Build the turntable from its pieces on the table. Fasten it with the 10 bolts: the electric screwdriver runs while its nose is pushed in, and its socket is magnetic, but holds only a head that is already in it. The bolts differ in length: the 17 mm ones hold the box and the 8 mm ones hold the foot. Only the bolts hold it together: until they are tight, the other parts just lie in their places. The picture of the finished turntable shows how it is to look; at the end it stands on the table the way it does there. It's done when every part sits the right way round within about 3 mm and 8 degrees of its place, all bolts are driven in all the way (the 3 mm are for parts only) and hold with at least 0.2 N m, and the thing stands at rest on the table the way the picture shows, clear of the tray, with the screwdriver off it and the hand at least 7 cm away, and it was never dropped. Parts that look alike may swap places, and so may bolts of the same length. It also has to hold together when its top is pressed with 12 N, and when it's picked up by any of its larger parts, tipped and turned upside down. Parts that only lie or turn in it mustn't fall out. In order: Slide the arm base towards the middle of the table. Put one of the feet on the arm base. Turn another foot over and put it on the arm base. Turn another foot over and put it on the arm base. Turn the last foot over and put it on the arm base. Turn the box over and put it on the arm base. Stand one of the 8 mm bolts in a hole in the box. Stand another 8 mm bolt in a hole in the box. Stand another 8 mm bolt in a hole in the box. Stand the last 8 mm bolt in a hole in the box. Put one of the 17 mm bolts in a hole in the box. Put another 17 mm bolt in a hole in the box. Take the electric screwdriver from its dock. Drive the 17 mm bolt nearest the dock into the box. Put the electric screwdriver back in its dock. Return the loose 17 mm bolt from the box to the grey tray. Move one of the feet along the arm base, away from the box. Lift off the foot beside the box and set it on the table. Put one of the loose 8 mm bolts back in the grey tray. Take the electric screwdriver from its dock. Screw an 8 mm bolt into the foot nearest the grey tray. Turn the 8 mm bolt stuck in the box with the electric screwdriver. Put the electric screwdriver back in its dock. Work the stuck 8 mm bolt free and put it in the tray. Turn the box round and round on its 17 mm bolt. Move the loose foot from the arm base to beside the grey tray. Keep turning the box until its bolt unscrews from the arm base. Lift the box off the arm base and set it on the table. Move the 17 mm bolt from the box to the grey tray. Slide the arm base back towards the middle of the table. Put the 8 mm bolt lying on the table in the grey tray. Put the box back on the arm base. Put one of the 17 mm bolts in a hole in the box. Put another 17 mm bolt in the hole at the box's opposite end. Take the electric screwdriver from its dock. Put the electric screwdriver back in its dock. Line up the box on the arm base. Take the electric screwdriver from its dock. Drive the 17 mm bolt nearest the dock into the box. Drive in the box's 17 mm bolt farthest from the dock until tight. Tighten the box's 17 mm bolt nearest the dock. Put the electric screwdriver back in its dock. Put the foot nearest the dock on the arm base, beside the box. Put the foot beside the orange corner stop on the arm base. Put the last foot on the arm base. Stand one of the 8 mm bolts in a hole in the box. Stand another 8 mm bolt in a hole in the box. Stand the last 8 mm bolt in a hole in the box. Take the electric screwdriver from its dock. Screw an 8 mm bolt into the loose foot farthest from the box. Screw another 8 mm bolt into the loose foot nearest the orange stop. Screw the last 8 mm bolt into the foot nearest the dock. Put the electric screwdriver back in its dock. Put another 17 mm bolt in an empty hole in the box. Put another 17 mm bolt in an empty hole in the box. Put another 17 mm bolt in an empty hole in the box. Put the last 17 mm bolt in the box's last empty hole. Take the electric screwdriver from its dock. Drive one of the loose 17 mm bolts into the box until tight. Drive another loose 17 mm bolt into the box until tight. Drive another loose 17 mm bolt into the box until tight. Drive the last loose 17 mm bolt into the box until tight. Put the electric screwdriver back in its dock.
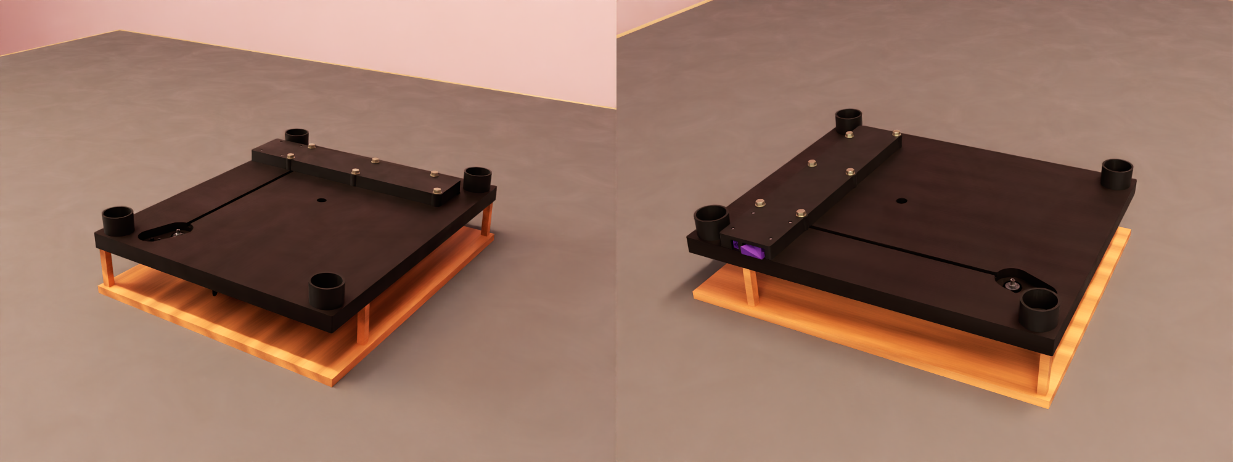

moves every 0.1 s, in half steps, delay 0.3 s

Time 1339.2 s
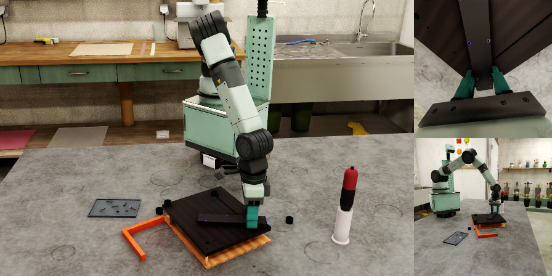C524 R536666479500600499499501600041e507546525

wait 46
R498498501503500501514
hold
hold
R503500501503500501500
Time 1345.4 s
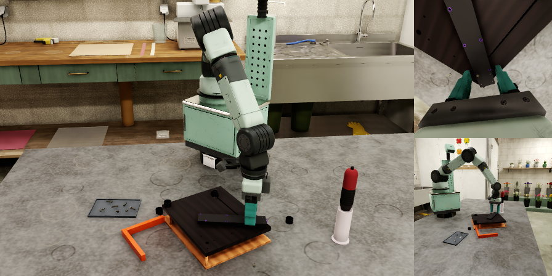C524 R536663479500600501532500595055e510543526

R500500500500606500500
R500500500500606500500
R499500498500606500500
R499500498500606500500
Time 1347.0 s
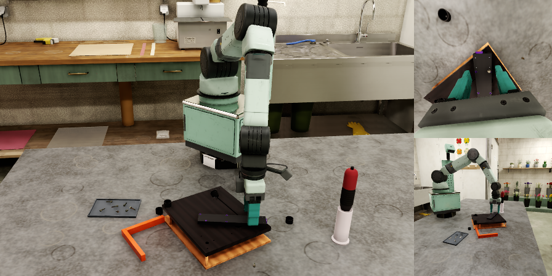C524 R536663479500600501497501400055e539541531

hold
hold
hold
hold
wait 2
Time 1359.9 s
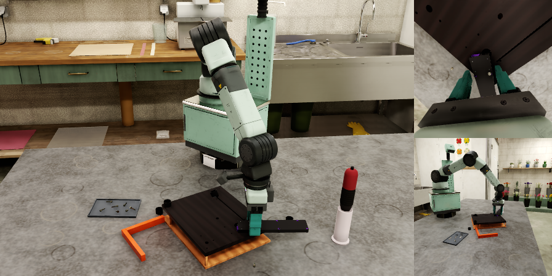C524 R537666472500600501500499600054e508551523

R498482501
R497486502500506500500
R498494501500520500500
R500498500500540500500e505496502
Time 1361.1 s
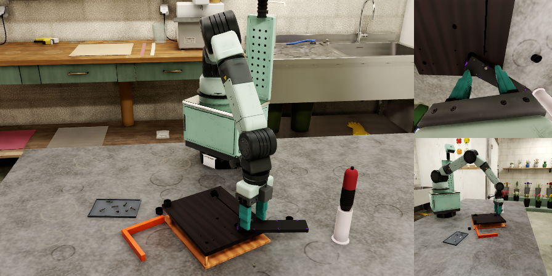C524 R536663473500600501584500554054e516545525

R500500500500606500500
R500500500500606500500
R500500500500606500500
R500500500500608500500
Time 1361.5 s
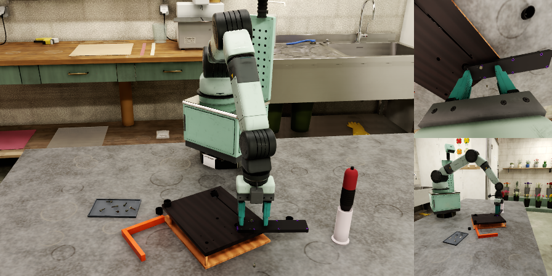C524 R537663473500600501598500480054e524544526

R500500500500606500500
R501500502500604500500
R501500502500596500500
R500500500500584500500
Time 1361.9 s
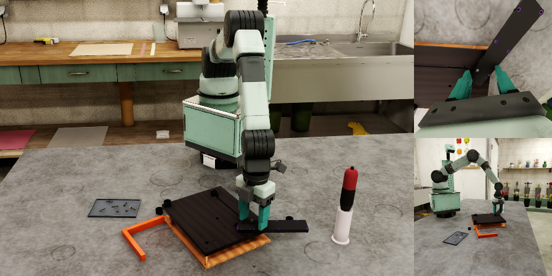C524 R537663473500600501549500413054e532544527

R499500498500564500500
R500500500500544500500
R501500502500522500500
hold
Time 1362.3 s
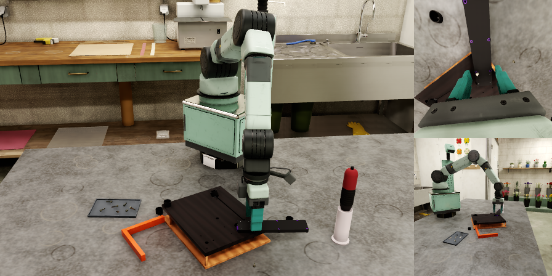C524 R537663473500600501500501400054e538545528

hold
hold
hold
hold
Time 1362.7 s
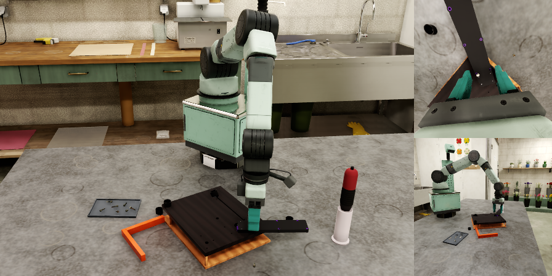C524 R537663473500600501490501400054e539545529

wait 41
R500498500
R500484500
R500472500
R499474498
R495482503500498500500
R484486520500494500500
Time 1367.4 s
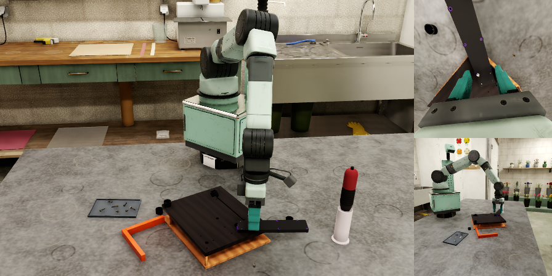C524 R537661473500600501490501400054e539543530

R468484541500486500489
R450488562500476500500
R439494576500466500500
R431496582500460500500
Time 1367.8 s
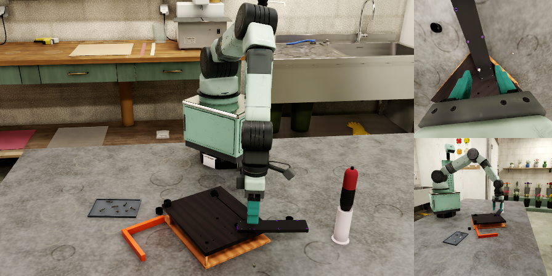C524 R535657475500600500493500400054e536538532

R431496582501456502500
R433496581503454501500
R436496582502456499500
R438496578500462500500
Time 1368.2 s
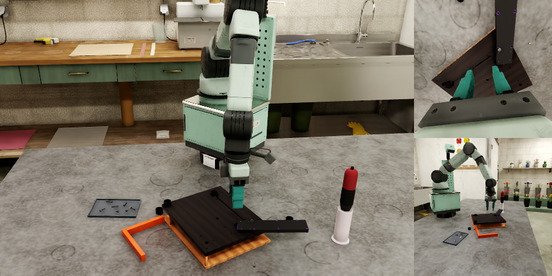C524 R522655491500600500518500402043e525528537

R445500570500470500500
R459508553500480500500
R472516536502488499500
R487512519
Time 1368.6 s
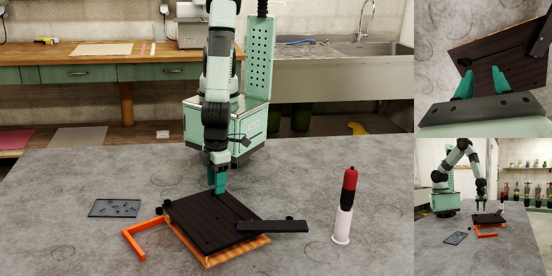C524 R509655507500600500546500411043e513521542

R495506507501498502500
R500500500
hold
hold
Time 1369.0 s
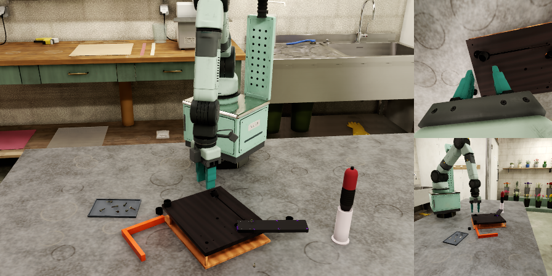C524 R504657514500600501553500415043e509522542

hold
hold
hold
hold
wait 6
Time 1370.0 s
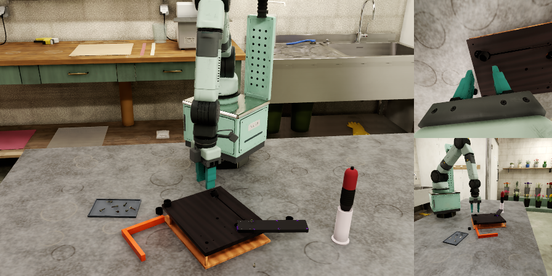C524 R504657513500600501553501415043e510522542

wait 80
R500496500
R500494500500496500500
R504492503500474500500
R507494505500448500503
R508500507500432500500
R508504507500426500500
R507506508500424500495
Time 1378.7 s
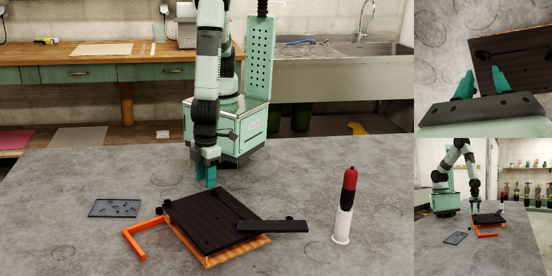C524 R505656514500600501562501422043e509521543

R506504506500422500500
R505504504500422500500
R505506502500424500500
R504506503500424500500
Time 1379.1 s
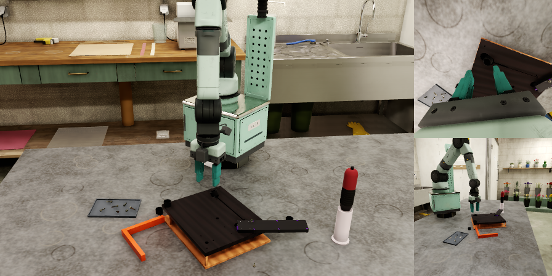C524 R506656515500600501593500464041e506521543

R504506503500424500500
R504506503500424500500
R505506502500426500500
R505506502500426500500
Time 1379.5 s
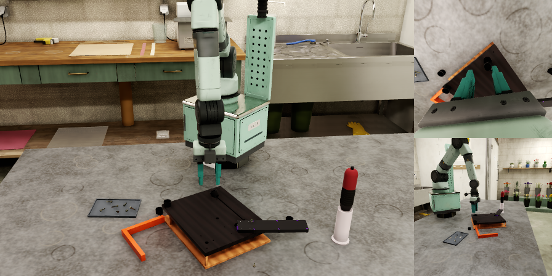C524 R507657516500600500598500519041e502522543

R505508502500424500500
R506512499500430500500
R506516499500442500500
R503512501501464502500
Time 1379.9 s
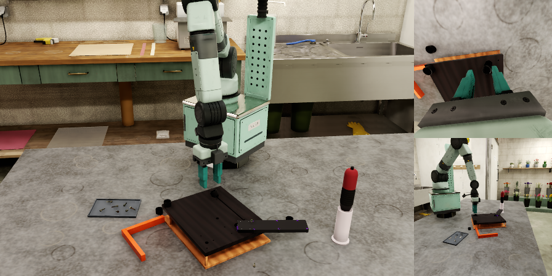C524 R508659516500600500574500567041e499523542

R500504500
hold
hold
hold
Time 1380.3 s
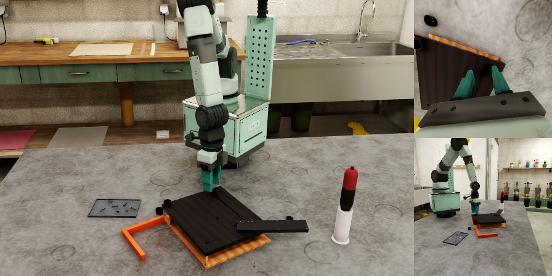C524 R509661516499600501546500589041e498525540

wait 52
R500500500500500500491
R501506502499500498500
R501514502499502498500
R501520502
R502520499500502500500
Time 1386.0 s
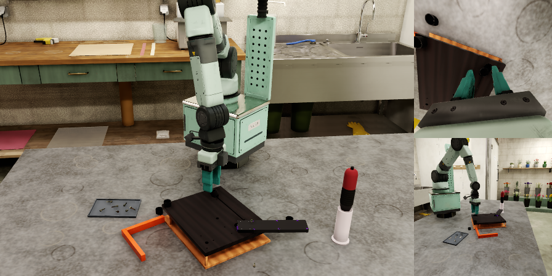C524 R509661516499600501547500588040e498525540

R503516501500502500500
R500514500
R500510500
R500506500
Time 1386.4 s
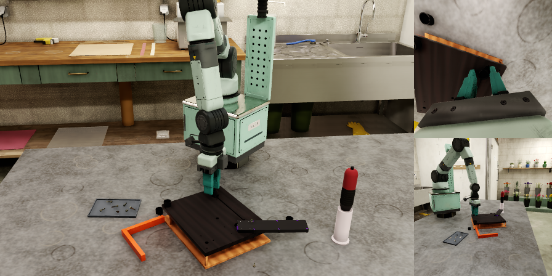C524 R509665516500600501548500588032e500528537

R501504502
hold
hold
R500500500499500498469
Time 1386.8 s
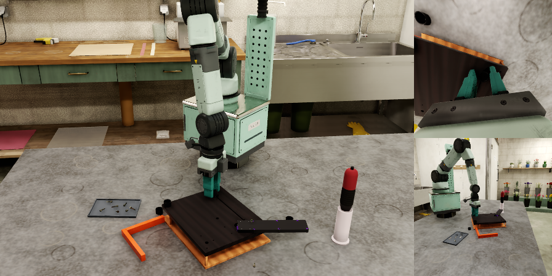C524 R509667516500600500548500588032e501529536

hold
R500500500500500500500
hold
hold
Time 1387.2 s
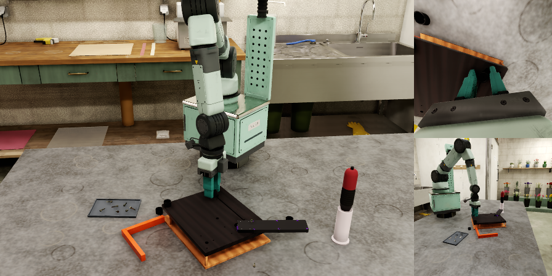C524 R509667516501600500548500588031e500530536

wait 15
R500498500
R500494500
R500494500
R500494500
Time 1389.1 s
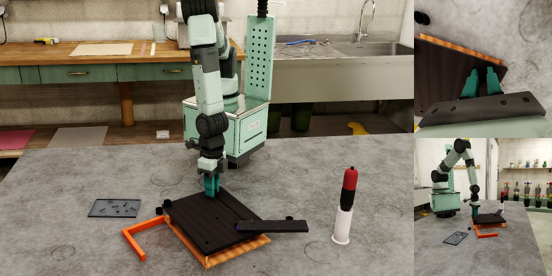C524 R509667516500600500548500588021e501529536

hold
hold
hold
hold
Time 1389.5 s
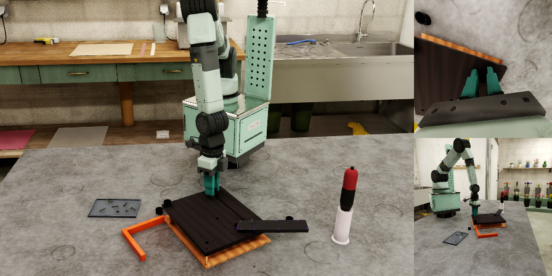C524 R509666516500600500548500588021e500529537

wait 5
R500490500
R500480500
R500474500
R497478499
R499486498
R500496500
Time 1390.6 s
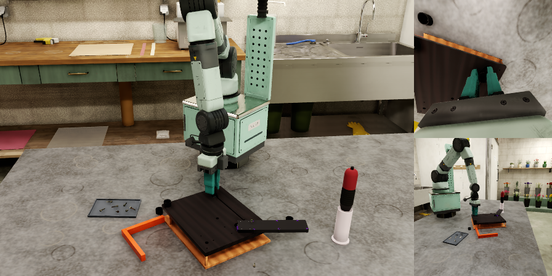C524 R509663516500600500548500588021e499526539

hold
hold
hold
hold
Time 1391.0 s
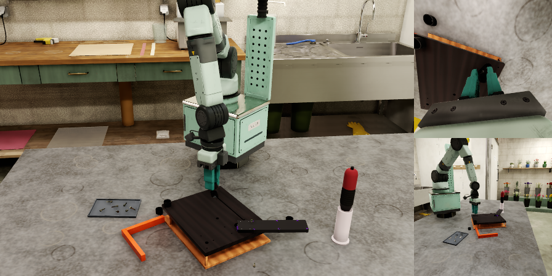C524 R509661516500600500548500588021e498525541

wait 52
R500496500
R500488500e487492510
R495480503
R479476507500502504500
R457480513503504510500
R430502523506506519500
R409522530509510527500
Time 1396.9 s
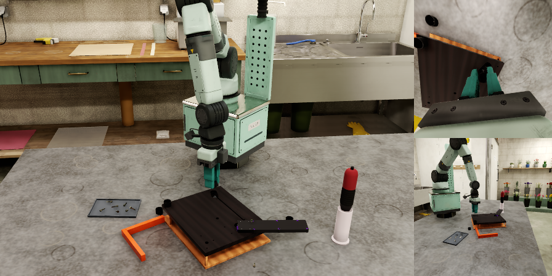C524 R508658517500600500548500588021e495522544

R402532534514512533500
R402532534520512535500
R401534535524512535500
R402534534524512530500
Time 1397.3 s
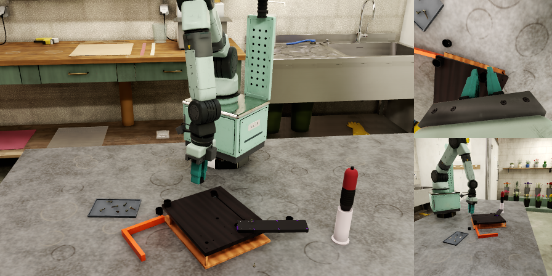C524 R493659522486599505553503585021e500524541

R408536533523512524500
R424538529519510517500
R451542519513506511500
R474538510508502507500
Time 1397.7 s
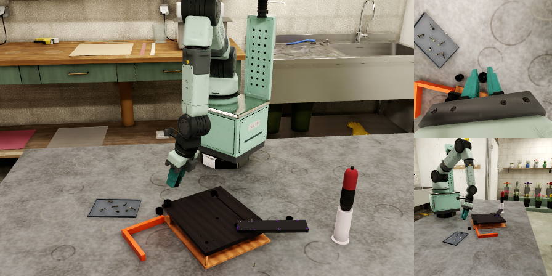C524 R471667530465590525560501580021e500535533

R493522504
R498508501
hold
hold
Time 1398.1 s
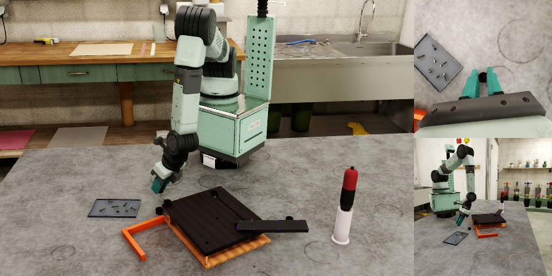C524 R464674532461586532563499578021e498544528

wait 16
R500504500
R499510498500502500500
R499516498
R500514500
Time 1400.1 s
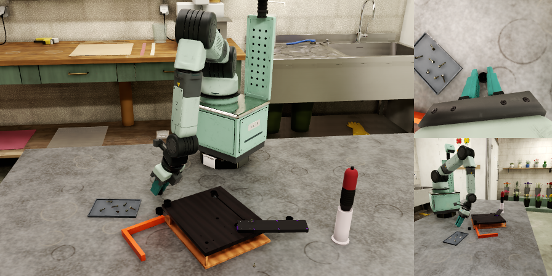C524 R464674532461586532562499578021e498544528

R502512499
R501506497
R499504498
hold
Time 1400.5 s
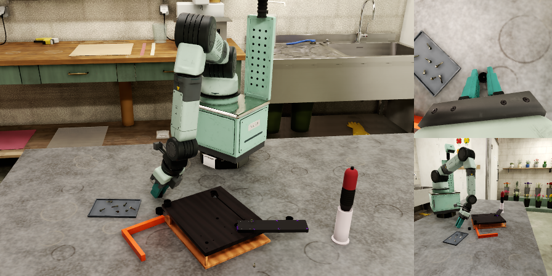C524 R464677532461586533563499578021e498547526

hold
hold
hold
hold
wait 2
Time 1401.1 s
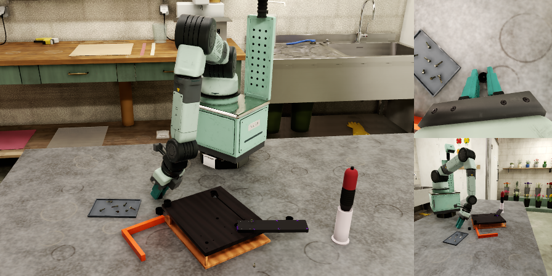C524 R464678532461586532563499578021e498547526

hold
hold
R500502500
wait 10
R502502499
hold
hold
hold
hold
hold
hold
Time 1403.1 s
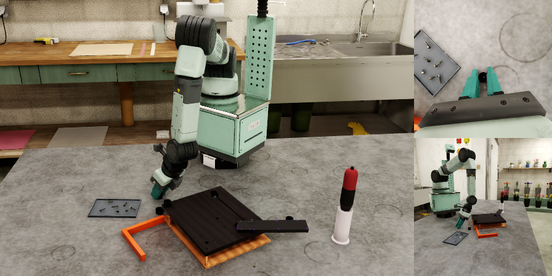C524 R464678532461586533563499578021e498548526

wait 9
R500500500
R500500500499500498514
R500500500500500500511
hold
hold
R500498500
R500496500
R500490500
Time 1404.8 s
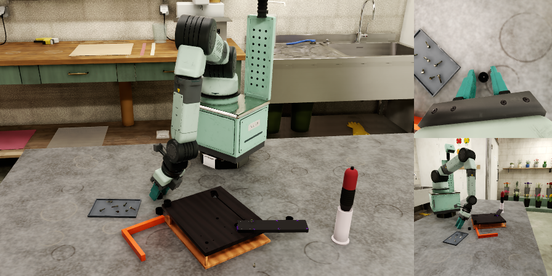C524 R464678532461586532563499578032e498547526

R500482500
R500474500
R499466498
R500470500
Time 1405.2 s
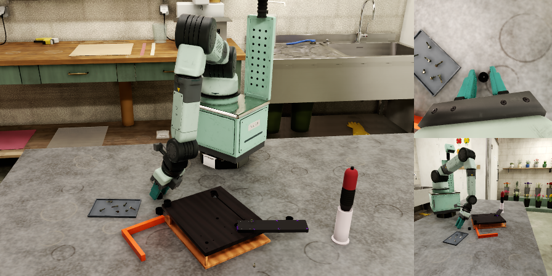C524 R464677532461586532563499578032e498546527

R500482500
hold
hold
hold
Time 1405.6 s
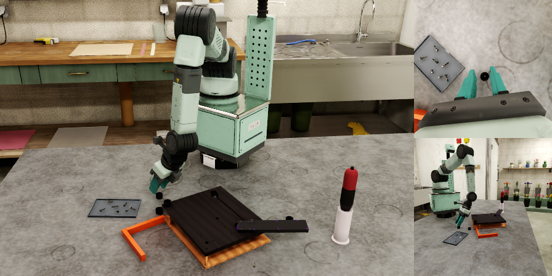C524 R464671532461586532563499578032e497540530

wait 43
R500494500
R500484500
R511472491495506498500
R526466481491516496522
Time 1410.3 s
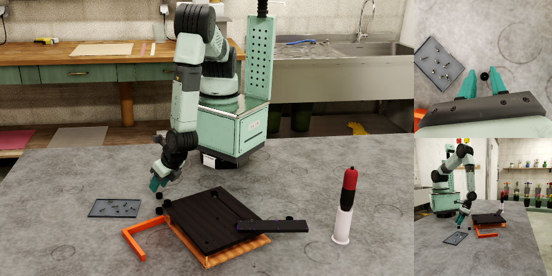C524 R464670532461586532563499578032e497540530

R550470463482532492500
R573482443474550487500
R585492434472562486500
R581498436473568485500
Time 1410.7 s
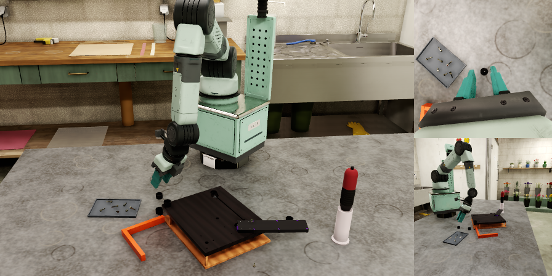C524 R470664528467589530572503570049e496534534

R578498438476572486500
R572498441479574487500
R572498444482574489500
R567498448486574492500
